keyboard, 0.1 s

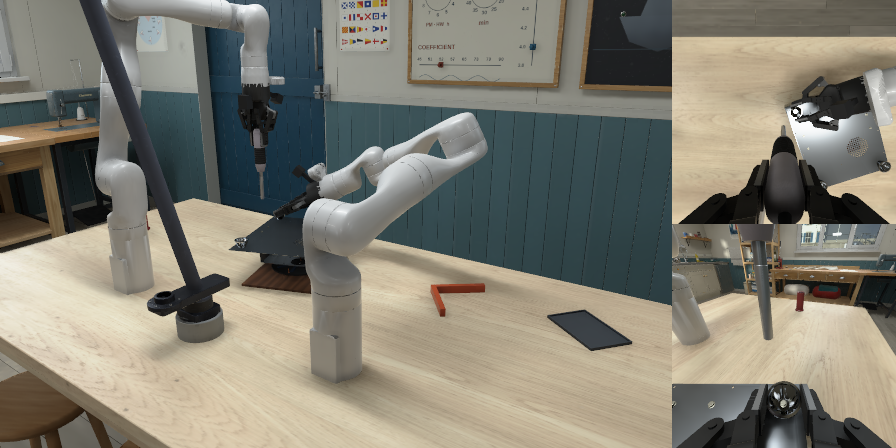R -161 466 1557, -85 45 27, 30 0 95, 34. L -220 253 1555, -1 100 0, 80 0 -61, 31. Camera 599, -1 31 95, 100 2 0

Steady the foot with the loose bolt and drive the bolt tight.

R> x10 L> d8 f3 w2 x10
